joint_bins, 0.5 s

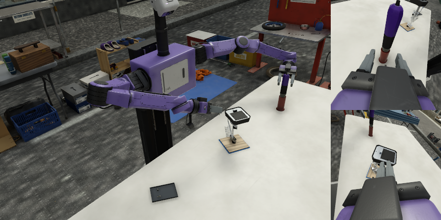R joints 135 57 41 133 -27 -4 -79, 450 -36 1010, 36 84 -40, 89 -17 43, 6. L joints 101 72 38 39 47 -119 -78, 475 572 904, 36 -84 -41, -92 -40 0, 60. Torso joints 687. Base. Camera 1079 -856 1700, -65 52 -55, 67 74 -9

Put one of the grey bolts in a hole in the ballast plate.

33 97 204 116 106 190 152 0 129 128 128 129 127 129 128 164 128 128 128 128
